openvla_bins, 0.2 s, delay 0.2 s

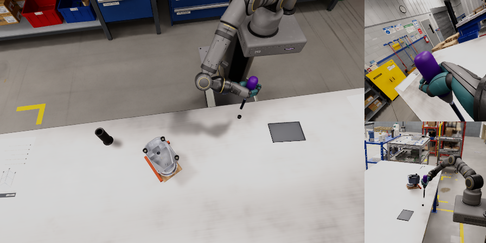R 296 -143 792, 86 -34 38, 48 78 -40, 0, tips 12 38 102, 18 48 103, 4 39 103. Base. Camera 870, -4 -46 -89

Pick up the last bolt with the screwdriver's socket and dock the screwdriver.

120 124 121 129 138 146 0 128 128 128 128 128 128 128 129 128 128 128 128
